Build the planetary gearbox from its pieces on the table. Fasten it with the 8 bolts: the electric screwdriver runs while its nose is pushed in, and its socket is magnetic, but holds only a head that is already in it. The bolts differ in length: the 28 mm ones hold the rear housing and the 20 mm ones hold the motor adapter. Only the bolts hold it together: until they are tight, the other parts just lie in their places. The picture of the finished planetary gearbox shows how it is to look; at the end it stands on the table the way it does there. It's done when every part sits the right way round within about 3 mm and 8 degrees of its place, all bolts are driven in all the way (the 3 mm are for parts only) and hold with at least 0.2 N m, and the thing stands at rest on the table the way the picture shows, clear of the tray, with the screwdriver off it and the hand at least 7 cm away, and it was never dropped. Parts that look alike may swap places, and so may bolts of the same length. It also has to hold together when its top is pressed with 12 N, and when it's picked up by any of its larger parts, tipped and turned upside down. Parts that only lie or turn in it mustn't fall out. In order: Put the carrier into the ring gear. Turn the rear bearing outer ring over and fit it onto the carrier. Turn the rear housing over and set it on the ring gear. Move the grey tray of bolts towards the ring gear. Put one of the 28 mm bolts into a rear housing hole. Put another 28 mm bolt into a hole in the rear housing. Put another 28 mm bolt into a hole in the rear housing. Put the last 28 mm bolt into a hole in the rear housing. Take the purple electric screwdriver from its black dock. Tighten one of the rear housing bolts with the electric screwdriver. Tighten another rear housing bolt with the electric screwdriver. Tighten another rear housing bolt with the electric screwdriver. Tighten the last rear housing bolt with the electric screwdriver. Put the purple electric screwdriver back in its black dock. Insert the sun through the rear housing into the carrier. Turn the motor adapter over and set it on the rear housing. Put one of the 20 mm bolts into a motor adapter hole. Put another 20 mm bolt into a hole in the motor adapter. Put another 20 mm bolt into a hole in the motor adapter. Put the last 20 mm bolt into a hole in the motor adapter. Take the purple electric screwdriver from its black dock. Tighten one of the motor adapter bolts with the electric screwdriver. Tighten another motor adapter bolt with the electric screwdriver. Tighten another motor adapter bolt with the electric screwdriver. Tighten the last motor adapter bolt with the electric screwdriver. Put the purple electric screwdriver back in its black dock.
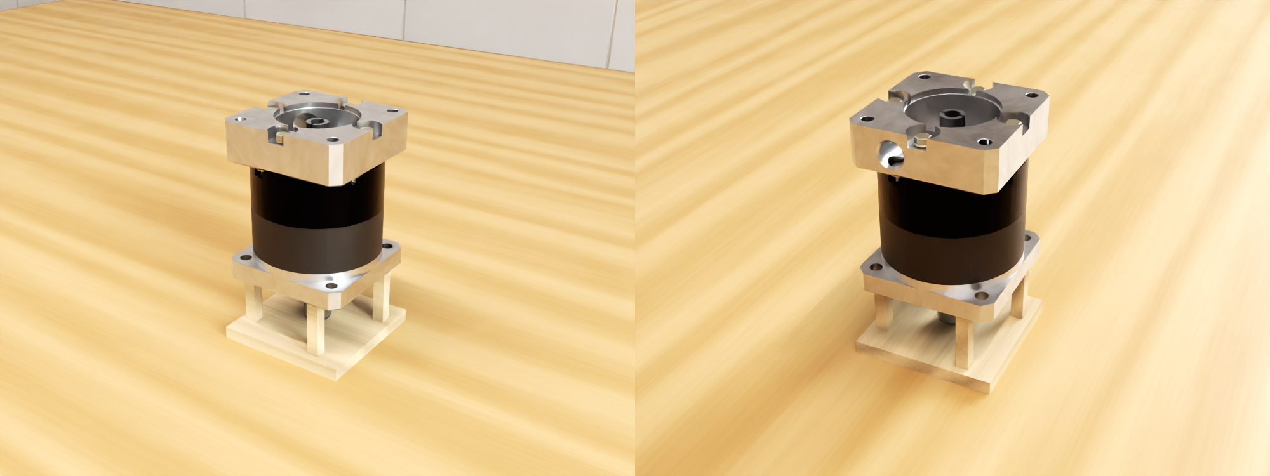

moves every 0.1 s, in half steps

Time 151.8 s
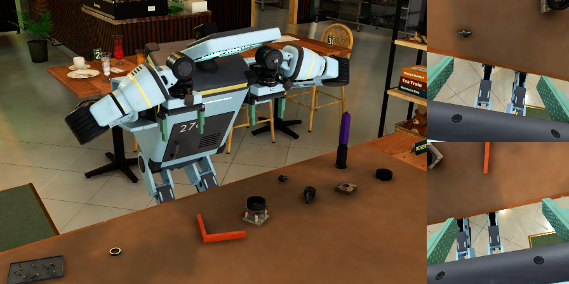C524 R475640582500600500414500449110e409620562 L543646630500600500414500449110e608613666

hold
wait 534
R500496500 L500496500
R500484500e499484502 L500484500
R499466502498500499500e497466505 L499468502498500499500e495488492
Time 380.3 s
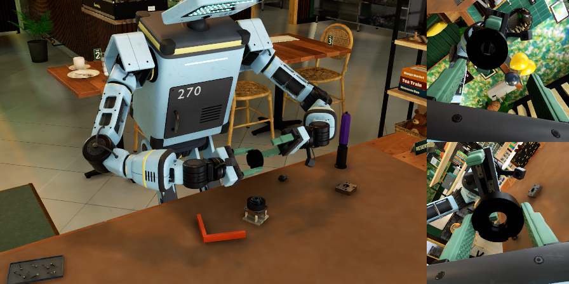C524 R530660584586507551535565432059e412654584 L539652589414502449532425442080e599652693

R490522494475498525500 L528458524505500484500
R500532500467498531500 L532476529510500476500
R505536503461496537500 L536494536516502465500
R507536504462494540500e523426455 L540512541520502456500
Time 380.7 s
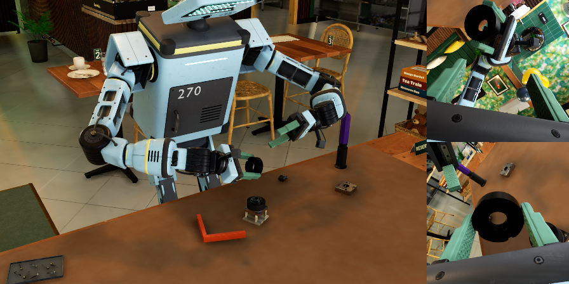C524 R531667584579539548523553418059e411643577 L546648596417525450516425435080e608639698

R505536503462494540500 L546522544522502453500
R503536502462492540500 L547524545523504451500
R503534502463492541500 L546522547523504451500
R502532501463490541500 L548522548523504451500
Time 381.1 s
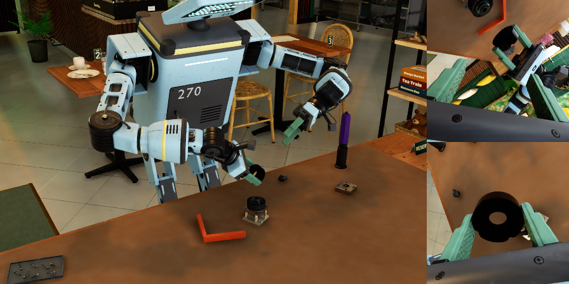C524 R531675585559572536515534407059e420629570 L557653606432561459489436424080e614624703

R502534501463488541500e569448486 L550522549523506451500e512444507
R501532498465488542500 L552522548525506452500
R503530499467488543500 L552522548525506452500
R501532503468488544500 L551522547525506452500
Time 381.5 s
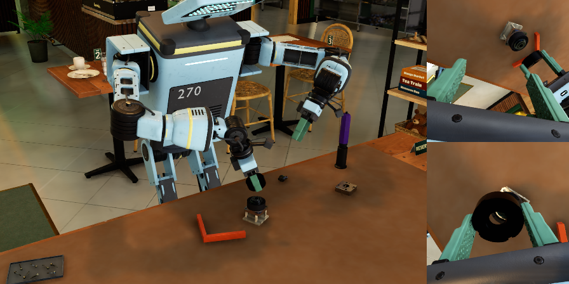C524 R532682585530594519516514402059e437620568 L568658617457587475467459415080e616614704

R502530504469488542500 L551518547525506452500
R502530501473488537500 L551516547526506453500
R500532500480490530500 L546512544524506456500
R499530502485492521500e551494517 L540508538523506462500
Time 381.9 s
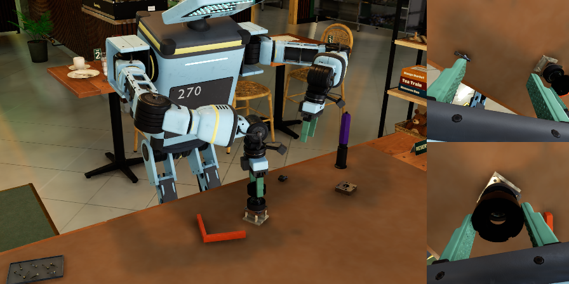C524 R532689585504600502522501402059e454616572 L579661626488599492454488412080e616609701

R499524502492496514500 L528506527517506473500
R499516502 L519504519511504481500e499486490
R497510501 L510502511506502490500
L502500504
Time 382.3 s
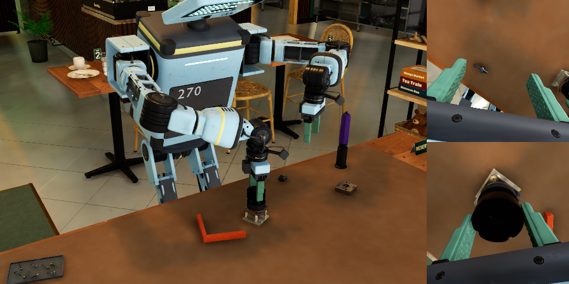C524 R531692585500600500523500403059e458616573 L582662630500600500451500413080e616606699

hold
R502498501
hold
hold
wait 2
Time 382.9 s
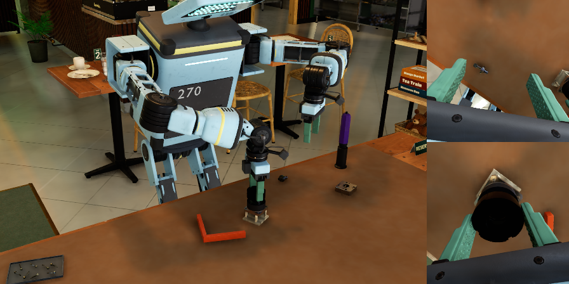C524 R532692585500600500523500403059e458617573 L582662630500600500451500413080e616606699

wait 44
R500502500
R500504500
R500506500
R502508501
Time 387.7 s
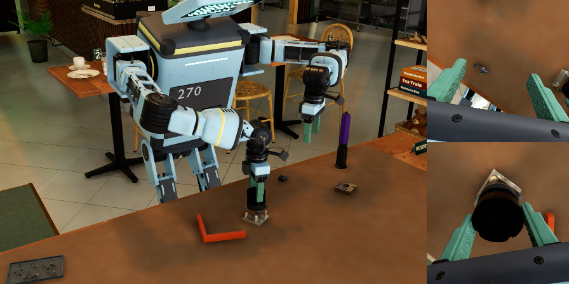C524 R532693585500600500523500403059e458617573 L582662630500600500451500413080e616606699

R502510501
R500508500
R498504499
hold
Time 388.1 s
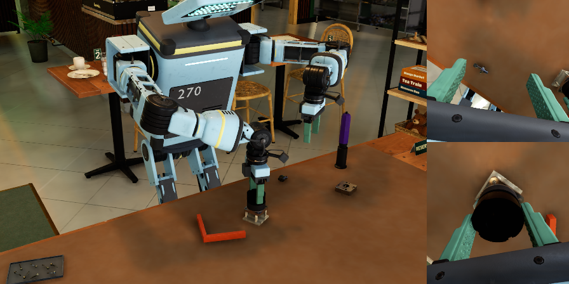C524 R532695585500600500523500403059e458618574 L582662630500600500451500413080e616606699

hold
R500500500
R500502500
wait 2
R500500500
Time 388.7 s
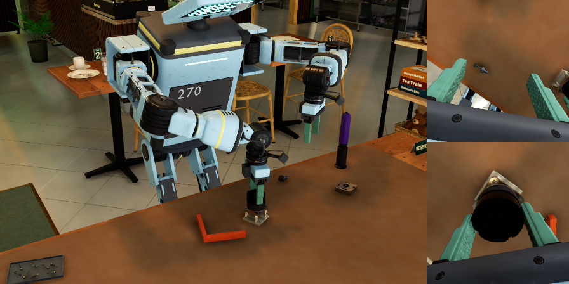C524 R532696585500600500523500403059e458618574 L582662630500600500451500413080e616606699

R500500500
hold
R500500500
R499500502
hold
R498500499
hold
R501500498
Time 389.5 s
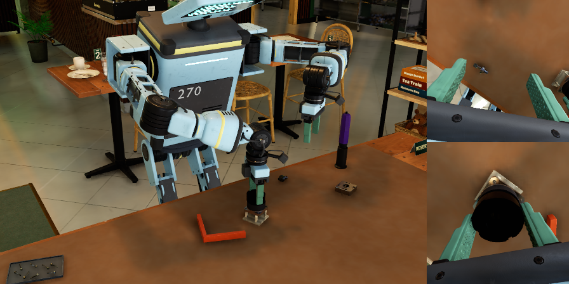C524 R532696585501600500523500403059e458618574 L582662630500600500451500413080e616606699

R501502498
hold
hold
R500504500
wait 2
R502506501
R503508499
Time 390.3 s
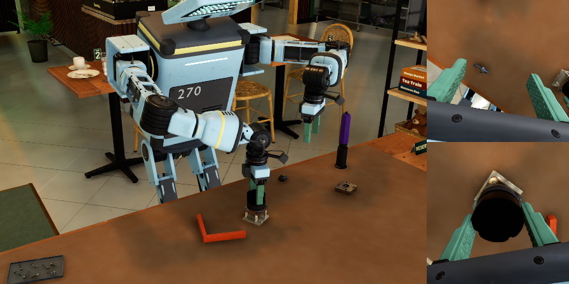C524 R532696585501600500523500403059e458619574 L582662630500600500451500413080e616606699

hold
R500510500
hold
R499504502
hold
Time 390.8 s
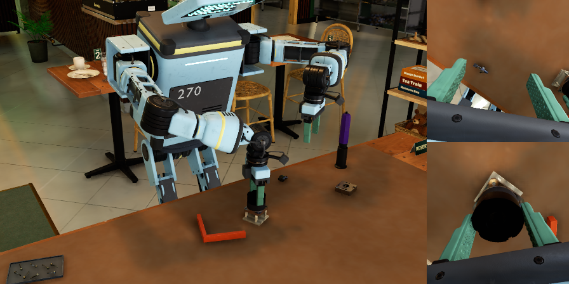C524 R532696585501600500523500403059e459619574 L582662630500600500451500413080e616606699

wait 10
R497504501500500500521
hold
hold
hold
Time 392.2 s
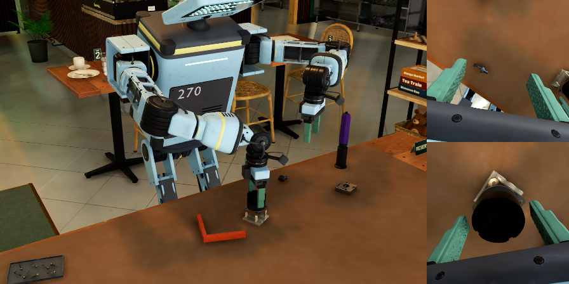C524 R532697585500600500523500403080e458619574 L582662630500600500451500413080e616606699

hold
hold
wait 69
R500494500
R500486500
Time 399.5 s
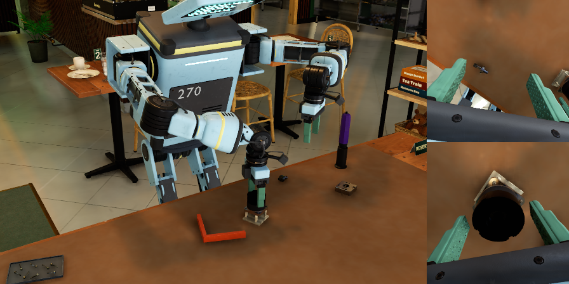C524 R532696585501600500523500403080e458619574 L582662630500600500451500413080e616606699

R499474497
R496462495500504500530
R481458493500512500500
R462462489500522500500
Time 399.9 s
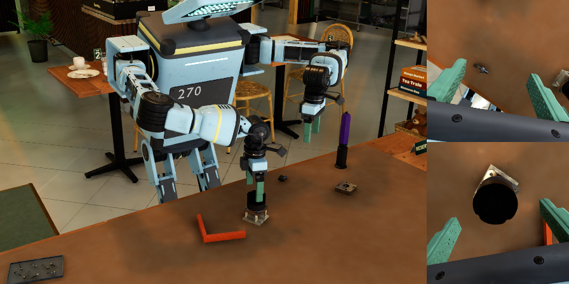C524 R529688584501600500517500401110e456615572 L582662630500600500451500413080e616606699

R441476478500536500500e442478476
R424490467500546500500
R411498462502552501500
R407496457502556501500
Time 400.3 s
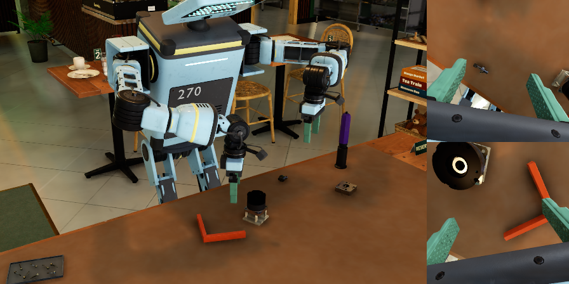C524 R512686577501600500482500402110e440612567 L582662630500600500451500413080e616606699

R404498458502556501500e405490491
R406498462500556500500
R409500461500556500500
R408506458502556501500
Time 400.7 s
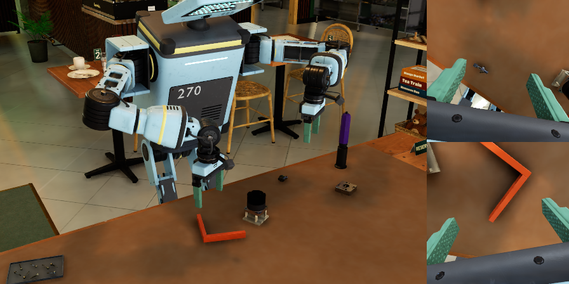C524 R492686568501600500442500418110e419611566 L582662630500600500451500413080e616606699

R407504457502556501500
R405502460502556501500e412490517
R404500462499556502500
R406498462499556502500
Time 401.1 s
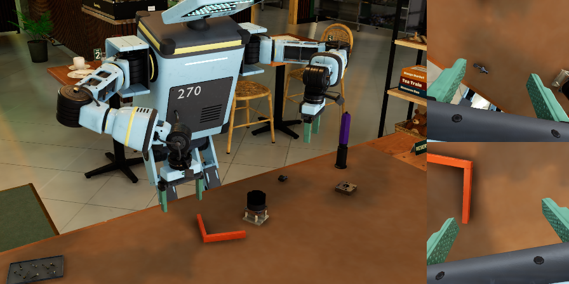C524 R471686560500600500414500449110e400610570 L582662630500600500451500413080e616606699

R408500463500556500500
R408500463502556501500
R407502464502558501500
R404502465500558500500
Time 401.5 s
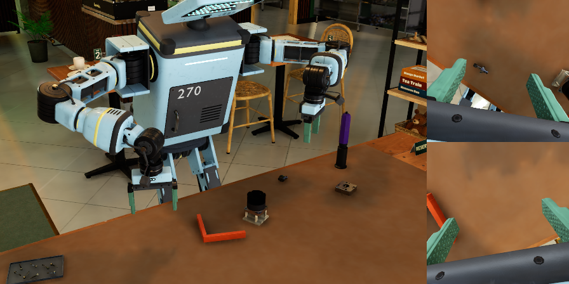C524 R451686552500600501400500491110e383610577 L582662630500600500451500413080e616606699

R404502462499556502500
R407502457499556502500e451488534
R408504455500556500500
R407506457500556500500
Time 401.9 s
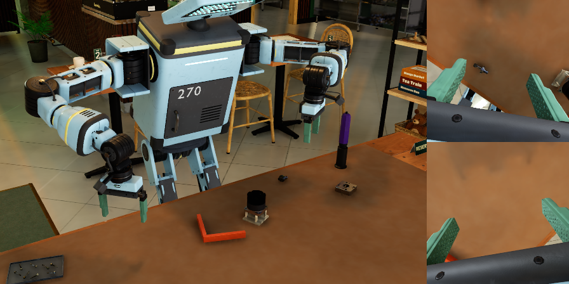C524 R430687543500600500405500533110e372608585 L582662630500600500451500413080e616606699

R406506459500556500500
R406502462500556500500
R408498463499556502500
R407500464499556502500
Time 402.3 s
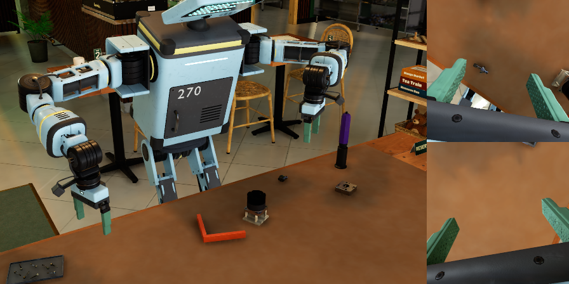C524 R410687534500600500427500569110e365608591 L582662630500600500451500413080e616606699

R407500464500556500500
R408498463500556500500
R413504466500552500500
R423512469500546500500
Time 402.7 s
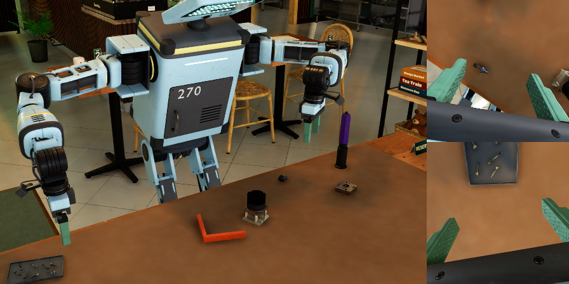C524 R390688527500600501460500592110e363607594 L582662630500600500451500413080e616606699

R440518475499534502500
R461520483499524502500
R479520492500514500500
R492518498
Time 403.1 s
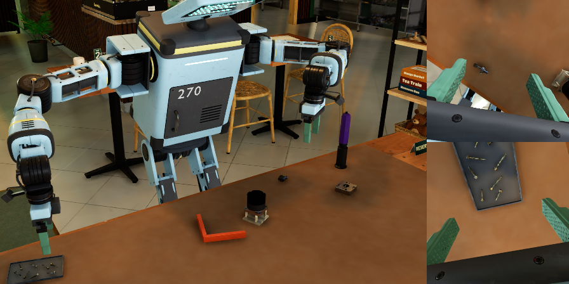C524 R383692524500600501476500597110e364609593 L582662630500600500451500413080e616606699

R498512499
hold
hold
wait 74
R498502499
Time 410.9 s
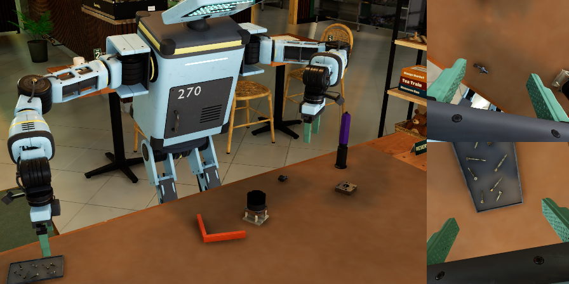C524 R383693524500600500475500597110e364609593 L582662630500600500451500413080e616606699

R492506498
R484512495
R476518493
R471524489
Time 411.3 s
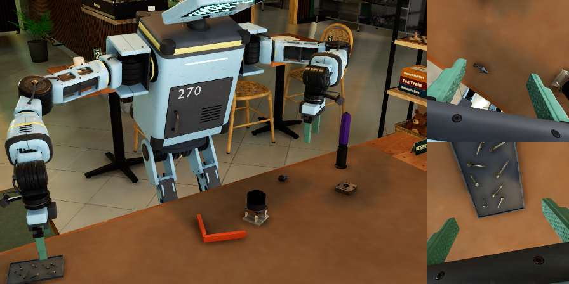C524 R380695523500600500475500597110e365610592 L582662630500600500451500413080e616606699

R467528489e513504487
R469532493
R475532494
R482536498
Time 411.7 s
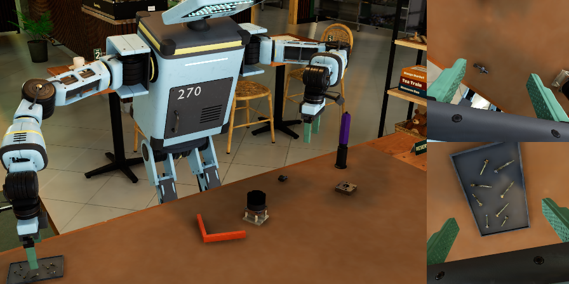C524 R374702521500600501475500597110e368612589 L582662630500600500451500413080e616606699

R490538496500498500500
R495538497
R498538499
R500532500
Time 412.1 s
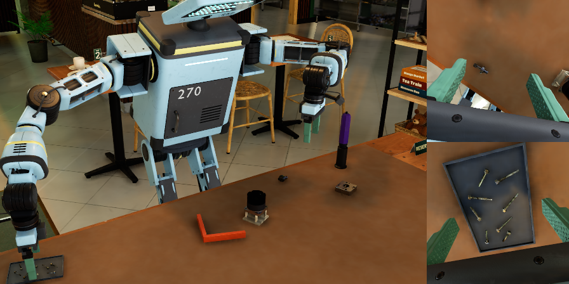C524 R372710521501600501475499597110e371616587 L582662630500600500451500413080e616606699

R502524501
R502514501
R503510499
hold
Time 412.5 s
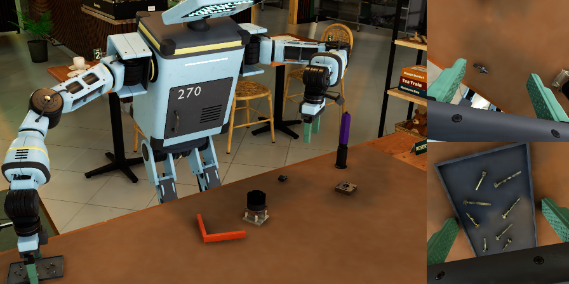C524 R373714521500600501475499597110e373618585 L582662630500600500451500413080e616606699

hold
R500500500500500500460
R500500500500500500460
R500500500500500500460
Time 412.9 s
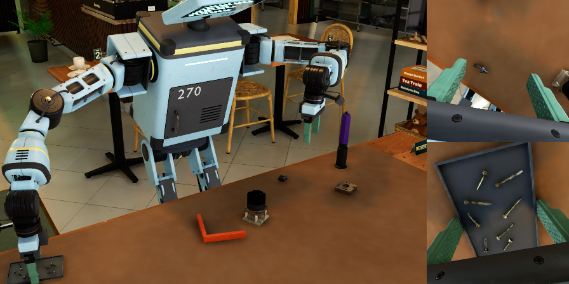C524 R373714521501600501475500597096e373618585 L582662630500600500451500413080e616606699

R500500500500500500490
R500500500500500500490
R500500500500500500490
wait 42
R500498500
R500494500
R499488502
R501474503
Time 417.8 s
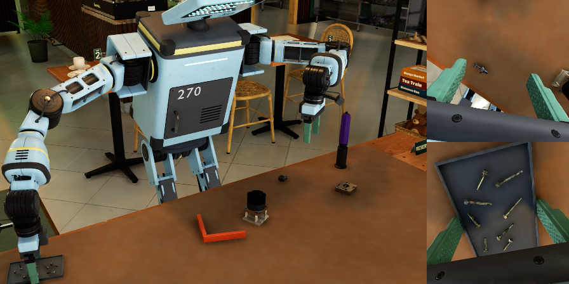C524 R373714521500600501474499597096e373618586 L582662630500600500451500413080e616606699

R506462501
R515456507
R524460515
R537472525
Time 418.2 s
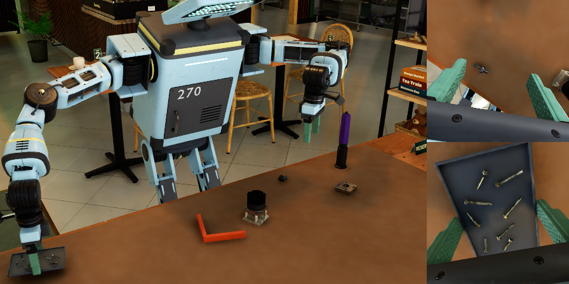C524 R375707522500600500475500597096e368613589 L582662630500600500451500413080e616606699

R549484535501498498500
R558488540501496498500
R559488541
R561492542500498500500
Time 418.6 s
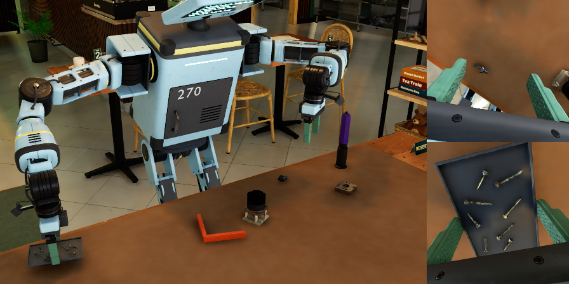C524 R387705530501600501473500596096e364611593 L582662630500600500451500413080e616606699

R563494543500496500500
R564494544
R561492542
R559492541500498500500
